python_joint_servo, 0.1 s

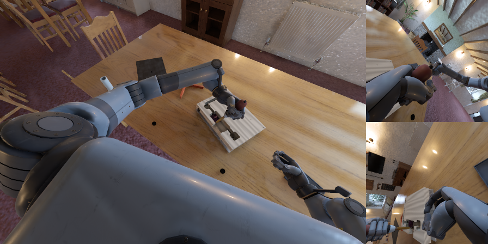R joints -49 53 11 124 131 -29 27, 360 -286 121, 35 94 1, 77 -29 -56, 0, tips 18 39 107, 24 50 109, 6 43 72, -13 41 64. L joints 48 28 -50 81 133 -81 12, 399 -87 220, -97 -23 -6, -24 95 21, 0, tips 39 -59 105, 24 -37 70, 6 -36 69, -12 -32 64. Torso joints 672. Base. Head 21 62. Camera 110 23 647, 44 17 -88, 36 -93 0
right.servo_j([-0.850, 0.917, 0.185, 2.163, 2.285, -0.507, 0.480])
right.gripper.move(0.000)
right.move_thumb(0.018, 0.039, 0.107)
right.move_index(0.024, 0.050, 0.109)
right.move_middle(0.006, 0.043, 0.072)
right.move_ring(-0.013, 0.041, 0.064)
left.servo_j([0.845, 0.481, -0.881, 1.405, 2.329, -1.407, 0.211])
left.gripper.move(0.000)
left.move_thumb(0.039, -0.059, 0.105)
left.move_index(0.024, -0.037, 0.070)
left.move_middle(0.006, -0.036, 0.069)
left.move_ring(-0.012, -0.032, 0.064)
torso.move(0.672)
base.move(0.000, 0.000, 0.000)
head.move(0.366, 1.086)

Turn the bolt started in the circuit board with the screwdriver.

right.servo_j([-0.851, 0.916, 0.185, 2.164, 2.285, -0.507, 0.479])
right.move_thumb(0.018, 0.040, 0.107)
right.move_index(0.024, 0.050, 0.108)
left.servo_j([0.846, 0.485, -0.881, 1.414, 2.325, -1.403, 0.210])
left.move_thumb(0.037, -0.062, 0.102)
left.move_index(0.023, -0.045, 0.056)
left.move_middle(0.008, -0.046, 0.058)
left.move_ring(-0.011, -0.042, 0.052)
